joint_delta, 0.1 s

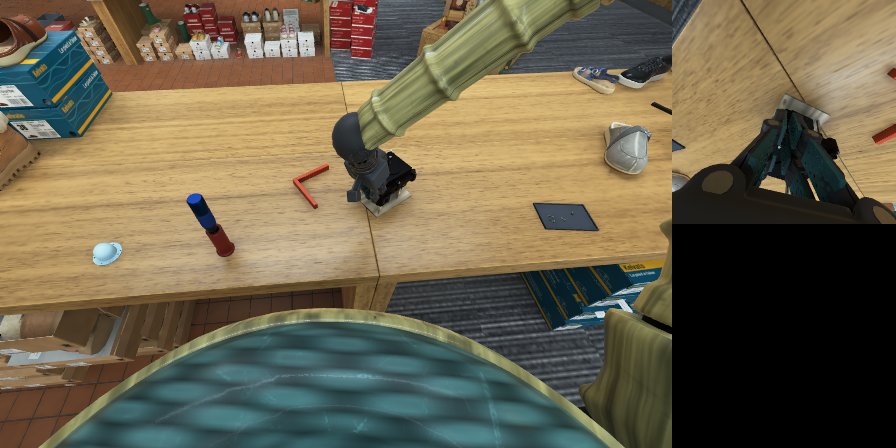R joints 132 15 41 126 -90 -58 -42, 615 -69 128, 30 -26 -92, 65 76 0, 6. Torso joints 573. Base. Camera 124 4 652, 59 3 -81, 6 -100 0

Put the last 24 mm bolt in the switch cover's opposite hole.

R498499499499498501502499 B500500500
